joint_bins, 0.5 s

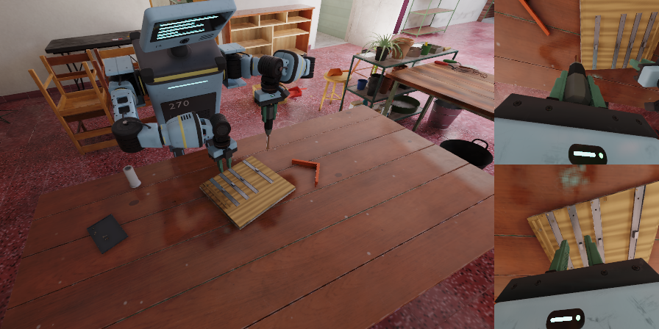R joints 109 7 -91 92 -98 88 -110, 449 42 97, 0 0 -100, -26 96 0, 30. L joints 118 57 -72 121 100 -106 66, 418 263 265, 1 0 -100, 1 -100 0, 34. Torso joints 399. Base. Camera 1179 -157 766, -70 29 -66, 40 91 -3

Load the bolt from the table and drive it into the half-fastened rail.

123 158 131 154 123 130 207 60 130 119 125 128 128 130 136 0 128 128 128 128
